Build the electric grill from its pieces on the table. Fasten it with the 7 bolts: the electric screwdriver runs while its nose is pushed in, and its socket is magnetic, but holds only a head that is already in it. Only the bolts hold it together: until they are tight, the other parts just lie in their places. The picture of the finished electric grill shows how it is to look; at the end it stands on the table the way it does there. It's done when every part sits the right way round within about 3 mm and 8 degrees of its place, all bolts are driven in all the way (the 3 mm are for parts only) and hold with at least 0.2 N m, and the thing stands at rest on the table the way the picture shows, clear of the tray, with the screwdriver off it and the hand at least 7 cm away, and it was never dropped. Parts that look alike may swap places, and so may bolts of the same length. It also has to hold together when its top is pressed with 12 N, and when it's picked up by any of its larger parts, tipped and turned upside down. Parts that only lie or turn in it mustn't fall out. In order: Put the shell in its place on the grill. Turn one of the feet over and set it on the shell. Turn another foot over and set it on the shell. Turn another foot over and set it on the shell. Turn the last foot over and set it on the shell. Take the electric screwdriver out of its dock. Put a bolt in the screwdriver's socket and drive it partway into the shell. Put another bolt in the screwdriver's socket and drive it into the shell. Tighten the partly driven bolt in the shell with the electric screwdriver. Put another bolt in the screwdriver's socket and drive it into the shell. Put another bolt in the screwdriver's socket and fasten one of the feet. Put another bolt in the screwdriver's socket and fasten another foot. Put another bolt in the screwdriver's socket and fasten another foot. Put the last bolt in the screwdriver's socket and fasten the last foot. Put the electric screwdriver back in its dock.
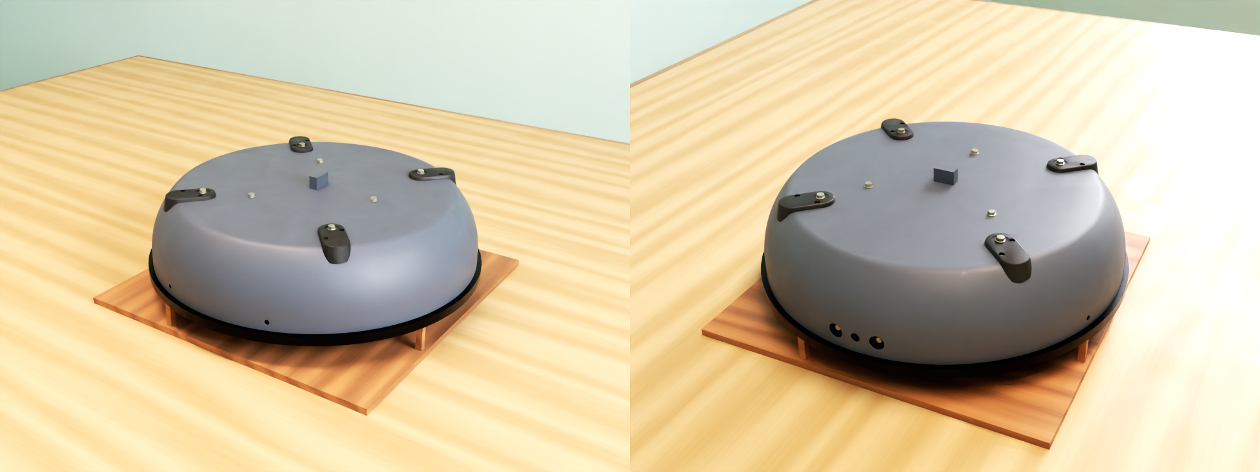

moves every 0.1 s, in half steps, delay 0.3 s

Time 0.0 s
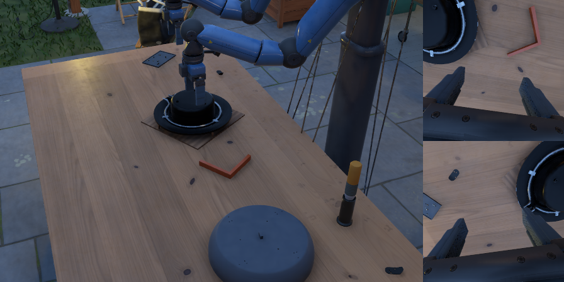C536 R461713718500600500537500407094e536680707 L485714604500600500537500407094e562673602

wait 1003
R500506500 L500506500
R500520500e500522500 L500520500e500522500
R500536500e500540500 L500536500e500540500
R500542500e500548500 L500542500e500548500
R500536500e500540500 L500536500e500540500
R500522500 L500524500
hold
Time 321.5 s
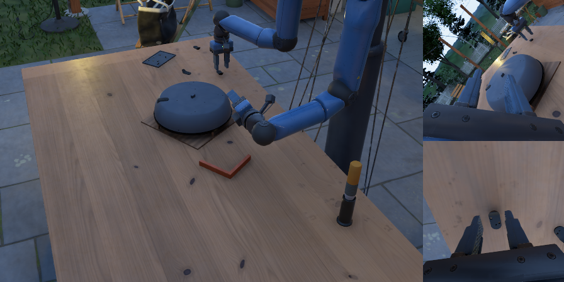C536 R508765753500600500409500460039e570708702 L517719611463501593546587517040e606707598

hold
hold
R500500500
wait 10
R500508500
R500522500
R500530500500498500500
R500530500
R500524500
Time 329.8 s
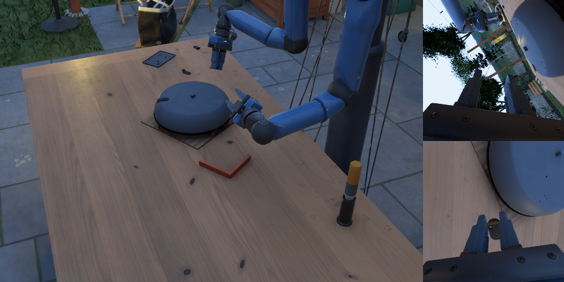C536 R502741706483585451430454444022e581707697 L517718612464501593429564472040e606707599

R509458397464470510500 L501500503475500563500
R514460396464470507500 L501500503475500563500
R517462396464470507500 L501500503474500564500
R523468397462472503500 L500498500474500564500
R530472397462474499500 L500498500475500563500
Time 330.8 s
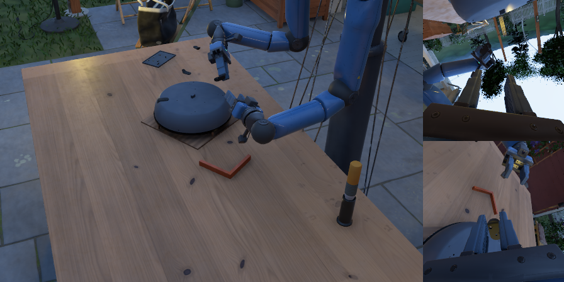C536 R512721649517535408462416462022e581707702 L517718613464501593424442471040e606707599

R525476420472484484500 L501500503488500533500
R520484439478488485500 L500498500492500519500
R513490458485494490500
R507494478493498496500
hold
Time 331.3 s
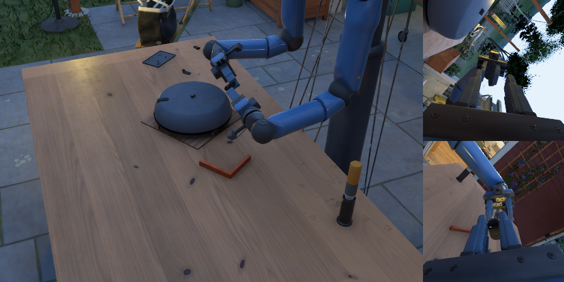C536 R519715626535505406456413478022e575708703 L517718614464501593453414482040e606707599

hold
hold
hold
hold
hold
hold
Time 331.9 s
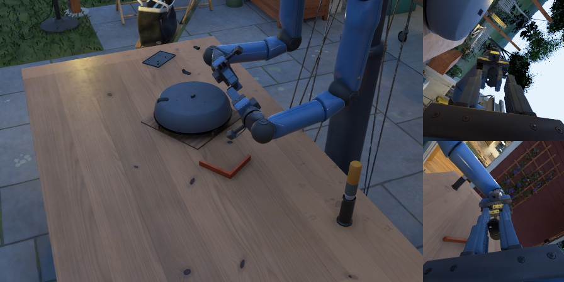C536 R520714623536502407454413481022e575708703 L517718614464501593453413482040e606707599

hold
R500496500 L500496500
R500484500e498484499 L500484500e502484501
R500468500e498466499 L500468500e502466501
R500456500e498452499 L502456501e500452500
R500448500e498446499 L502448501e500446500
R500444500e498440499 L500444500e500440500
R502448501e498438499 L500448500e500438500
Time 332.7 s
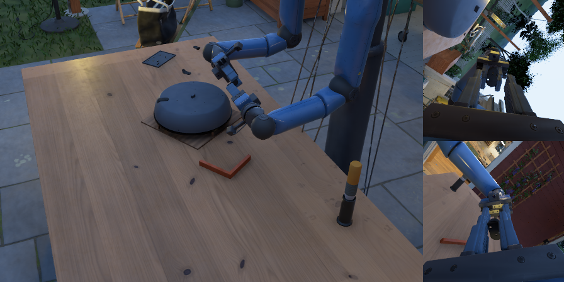C536 R520708623536502407454413481022e575701703 L517712614464501593453413482040e606701599

R502456501e500442500 L500456500e500442500
R500468500e498452499 L500468500e500452500
R500484500 L500484500
hold
hold
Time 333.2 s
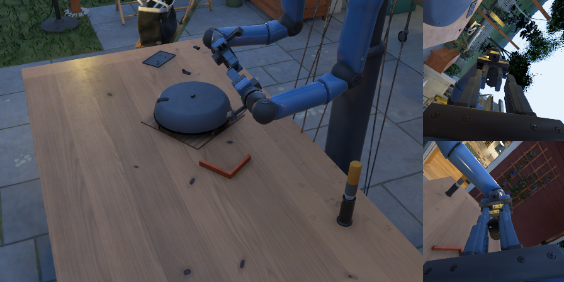C536 R520695623536502407454413481022e575689703 L517699614464501593453413482040e607689599

hold
hold
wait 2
B499497500
B496490500
B492481500
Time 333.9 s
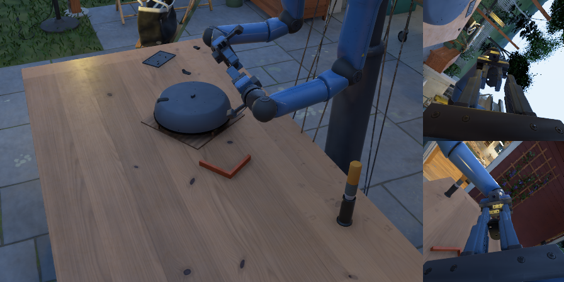C536 R520694623536502407454413481022e575688703 L517698614464501593453413482040e606688599

B489473500
B487466500
L501498510 B485461500
B483459500
B482457500
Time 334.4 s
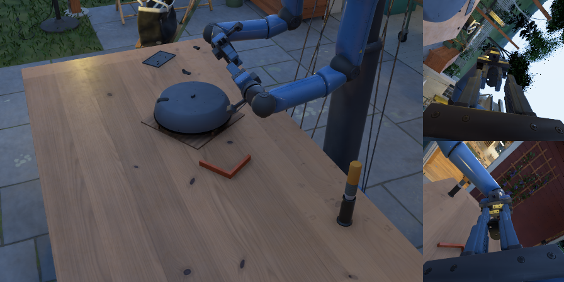C536 R520694635536502407454413480022e575688716 L517698626464500593453413482040e606688612

B483457500
B484459501
B485463501
B487468500
B489473500
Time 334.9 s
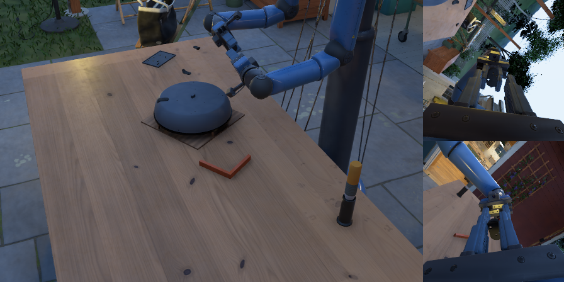C536 R520694661536502407454413481022e575688741 L517698652464501593453413482040e607688637

B492481500
B496490500
hold
hold
hold
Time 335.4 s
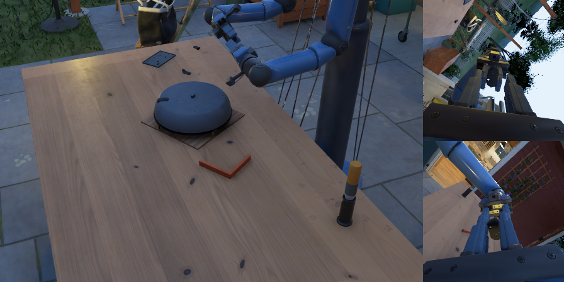C536 R520694676536502407454413481022e575688755 L517698666464501593453413483040e607688651

hold
hold
hold
hold
hold
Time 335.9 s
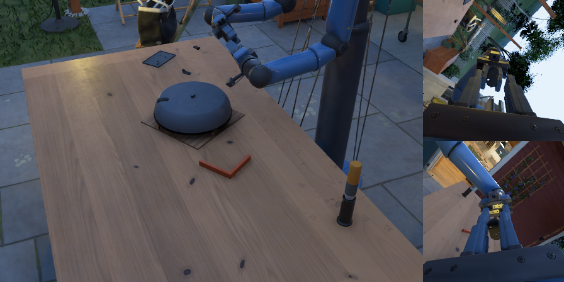C536 R520694674536502407454413480022e575688754 L517698665464501593453413482040e607688651

hold
hold
hold
hold
hold
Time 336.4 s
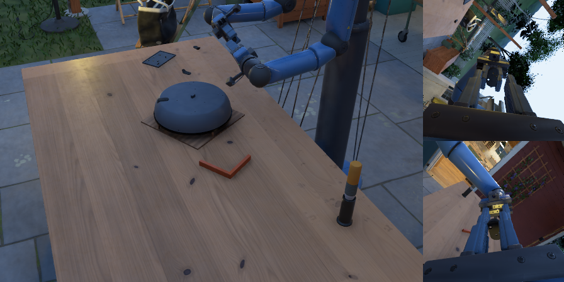C536 R520694675536502407454413480022e575688755 L517698665464501593453413482040e607688651

hold
hold
hold
hold
hold
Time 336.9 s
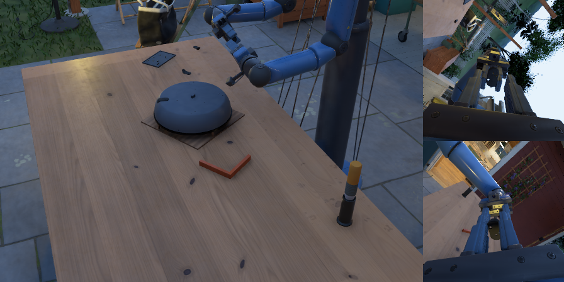C536 R520694675536502407454413481022e575688755 L517698665464501593453413482040e607688651

hold
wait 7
L498500506
L494500516
L492498523
L489498527502502501500
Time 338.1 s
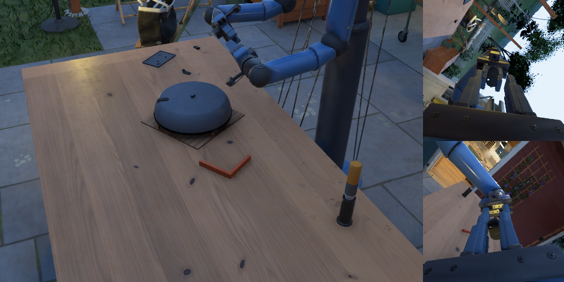C536 R520694675536502407454413481022e575688755 L517698665464501593453413482040e607688651

L492500523
L494500516
L496498509
L497498508
L497500508
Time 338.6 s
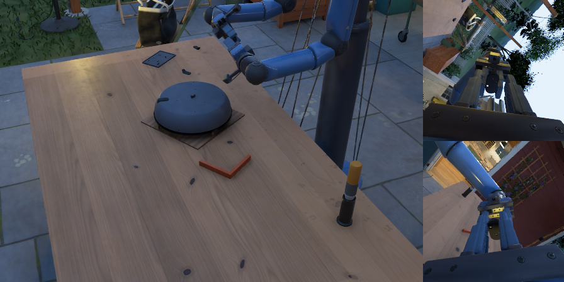C536 R520694675536502407454413481022e575688755 L515698671465500593453413482040e607688651

hold
hold
L500500500500500500471
hold
hold
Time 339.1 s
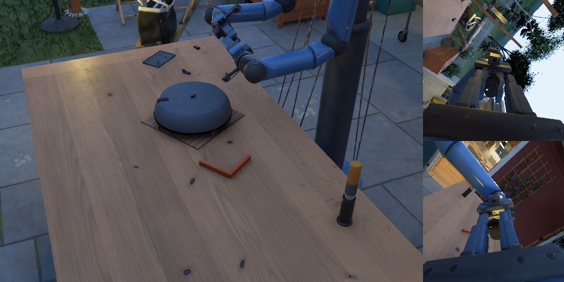C536 R520694675536502407454413481022e575688755 L514698673464500593454413482040e607688651

hold
hold
hold
hold
hold
hold
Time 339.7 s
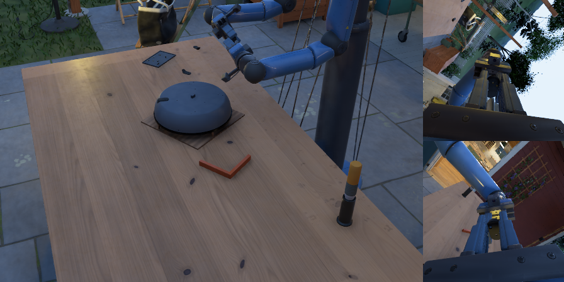C536 R520694675536502407454413480022e575688755 L514698673464500593454413482022e607688651

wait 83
R500500500500500500518
hold
hold
hold
hold
hold
hold
R497498512
R490496529
R484500545502502501500 L504500491
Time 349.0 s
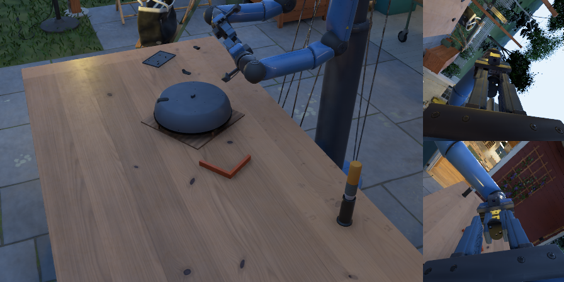C536 R520694675536502407454413480040e575688755 L514698673465500593453413482022e607688651

R480504554 L509504480496502499500
R477516562509508501500 L508520481481508497500
R474532571519516503500 L503540488462516491500
R474546581525520505500 L498556496449522490500
R475552584528522505500 L494562501442524490500
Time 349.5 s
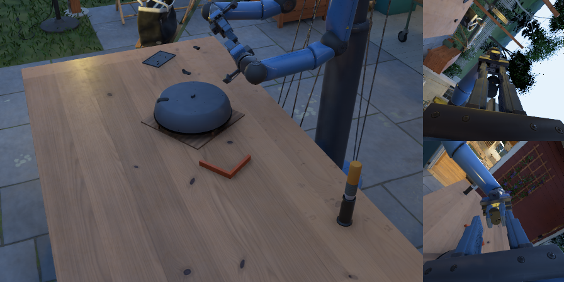C536 R516696688533505406454413479040e575688754 L515700670467506594452413489022e606688650

R473554586530524506500 L495564504440524493500
R474554589531522504500 L495562504438526495500
R476552593531520504500 L494560498437526496500
R473550593531520504500 L492558494438526499500
R472550592532520502500 L492560494438526502500
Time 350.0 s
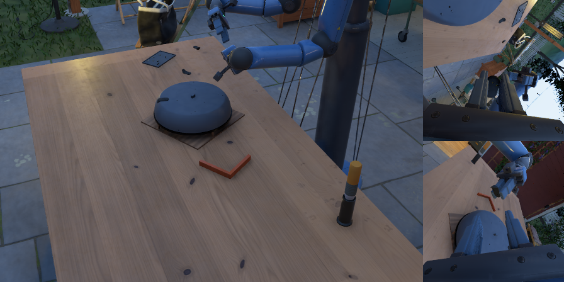C536 R508709712512531406452419467040e580688752 L514717670490557582450426545022e596687648

R473548590532520502500 L492560494437526504500
R475550591533518501500 L491558492438526506500
R472552595533516501500 L490554491441524509500
R472552595533516501500 L490542493451520508500
R472552595534516499500 L492528494464514507500
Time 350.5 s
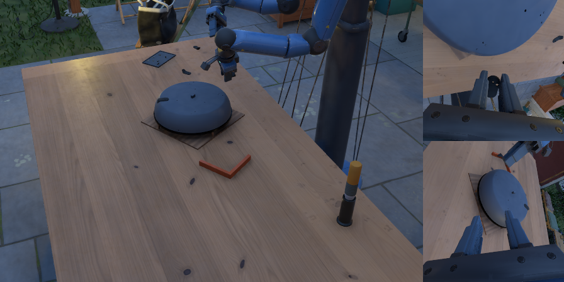C536 R501723737494558418447429454040e577688751 L512734668504593536469467589022e589686652

R473550593534514496500 L494518494478508504500
R476548593534514496500 L498510496489504502500
R475548594534512496500 L498504499494504501500
R477548595532512495500 L500504500494502501500
R478548596533510494500 L500504500494502501500
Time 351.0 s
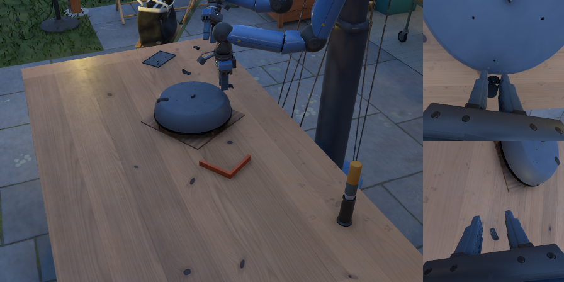C536 R494737763485579441438446443040e570688754 L509741667502600506481494598022e588685655

R481548596533510494500 L500506500494502501500
R480546595532510492500 L500506500494502501500
R480544595531508490500 L500504500494502501500
R480546595532506488500
R480548598532506488500
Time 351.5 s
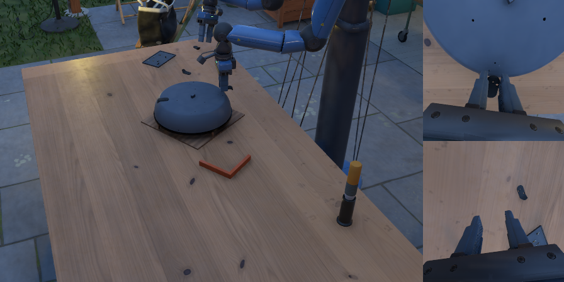C536 R488750789486594468429468437040e560687761 L509742666501600501484500599022e588685656

R480544590529504489500
R481536581524504490500
R485528562520502492500
R489518541514502493500
R495510521
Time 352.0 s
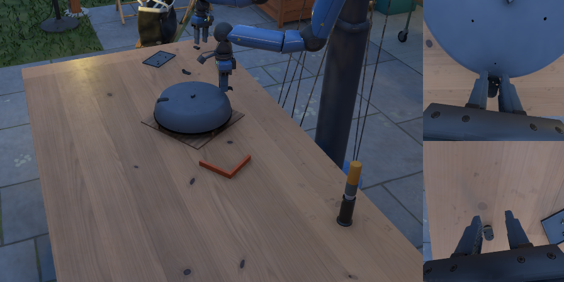C536 R483762814497600493424493435040e547683772 L509743666500600499484501599022e589685656

R497502508504500501500
hold
hold
R500500500
hold
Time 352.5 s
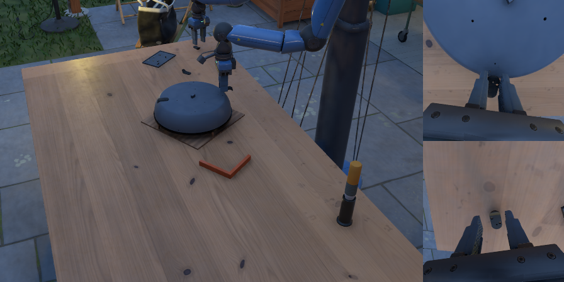C536 R481765820499600500423500436040e543681775 L509743666500600499484501599022e589685656

hold
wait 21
L494502498
L483504496
L476506496
L476510496
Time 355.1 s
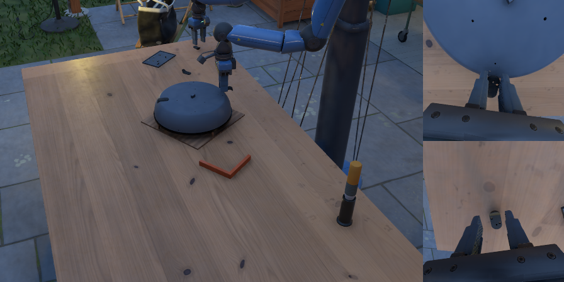C536 R481765820499600500423500436040e543681775 L509743666500600499484501599022e588685656

L483512496
L494512498
L500510500
L501510498
L500508500500502500500
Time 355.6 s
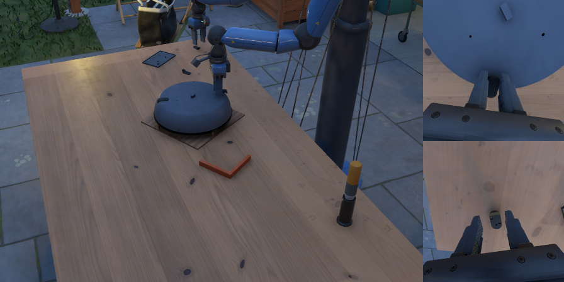C536 R481765820499600500423500436040e543681775 L504746665501600499484501599022e583684656

L500506500
L500504500
hold
hold
hold
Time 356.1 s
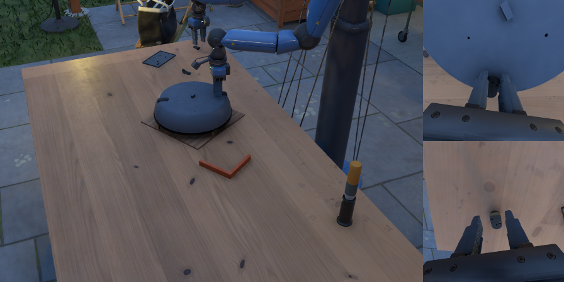C536 R481765820499600500423500436040e543681775 L504748665501600499485501599022e583684656

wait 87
L500500500500500500515
R500512500 L500500500500500500506
R499528502
R497530501498502499500
R496526499 L500498500500500500509
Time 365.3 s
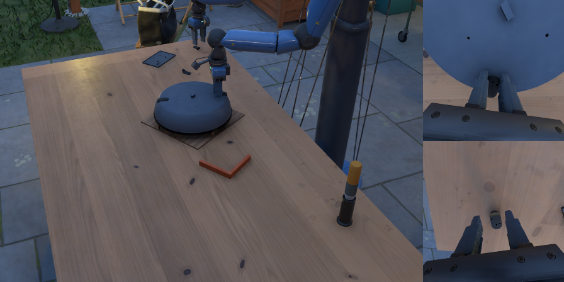C536 R481766820499600500423500436040e542681775 L504748665501600499485501599022e583684656

R497520501 L500486500
R502518501502500501471 L500470500500500500508
R502510501 L500464500
R501502498500500500500 L500468500
L500480500
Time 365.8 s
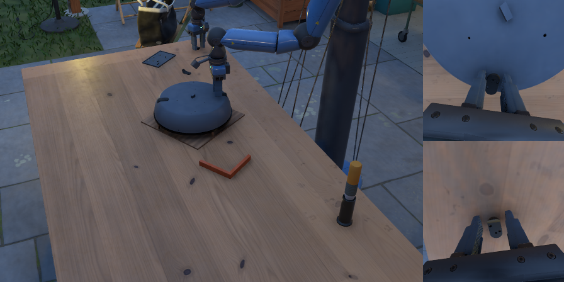C536 R481773820500600500423500436040e538679778 L504745665501600499485501599034e583684656

R500500500 L500492500
hold
L500500500
hold
hold
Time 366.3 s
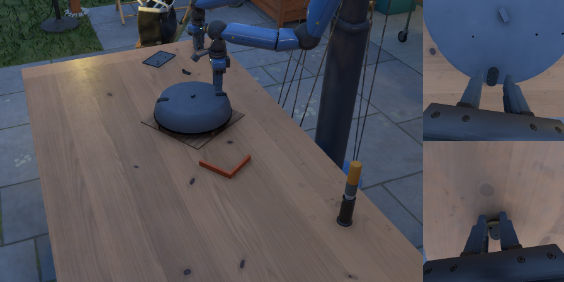C536 R481773820500600500423500436022e538678778 L504740665501600499485501599036e583684656

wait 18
R501494498 L503498499503496499500
R501480498 L507494500511488495500
R502464489497502501500 L513490502522476488504
R508454467491504503500 L518486502534466485500
R513454441486504507500 L522484503541460482500
R518462416478506507500 L524482504542456480500
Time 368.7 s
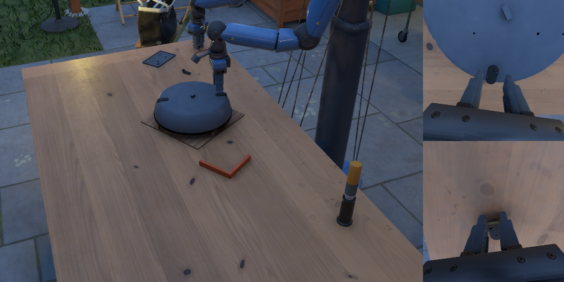C536 R481769819499600499422499437022e541680776 L505739666505600508475493597036e583684655

R520468402473508508500 L521482505542454477500
R522468399471508507500 L519482503542456477500
R522468399468508505500 L518482505543456476500
R521468401467508502500 L517480504545456477500
R521468401468508500500 L515478503545458477503
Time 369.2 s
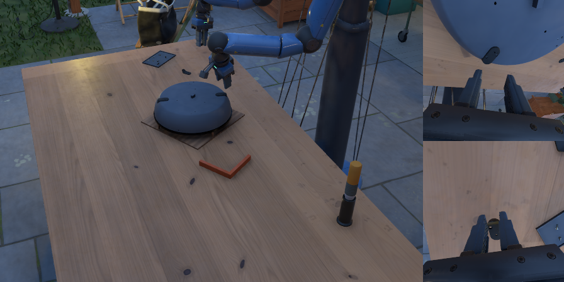C536 R485759800492598482420483443022e552685767 L510735667510588546439470573040e584684650

R521466401467506499500 L515478503544460477500
R521466401466504496500 L515478503545460477500
R523466402467504495500 L516478501546460475500
R523466405467504495500 L513476499547462476503
R523464402467502492500 L513476499549462478497
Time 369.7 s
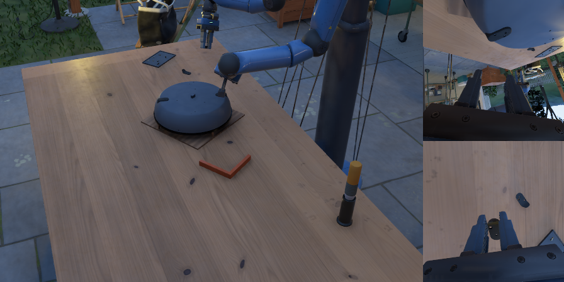C536 R492749770490587452416467457022e566688757 L515729668499556583408467521040e591686646

R524464400466500489500 L514476497551464479500
R524462400466500487500 L513478495549466480500
R524462403467500485500 L512480493544470484500
R524464403468498483500 L508484496534480489500
R524464403468496483500 L504490498521488495500
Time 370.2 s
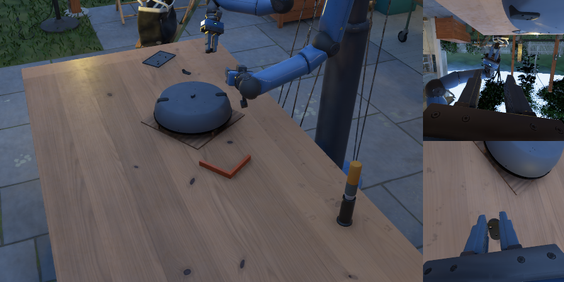C536 R498740743496570429412463470022e573688753 L519722667474515595404489475040e601688648

R523462402469496482500 L501496498
R524462403471496478500
R527462403470494477500 L500498500500500500500
R528460405470492477500
R528458408472490477500
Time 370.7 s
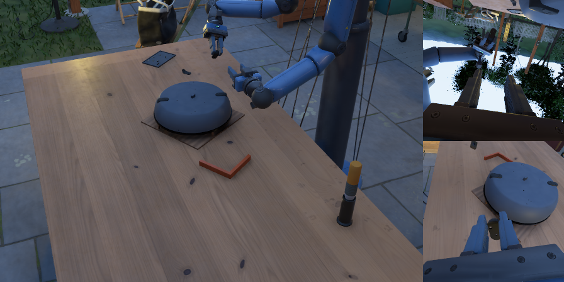C536 R505729716509547412407472476022e577688752 L520720666464501593407500464040e605688649

R528460408474490475500
R528462408475488473500
R526462411476488472500
R522466418479488474500
R518472430483488479500
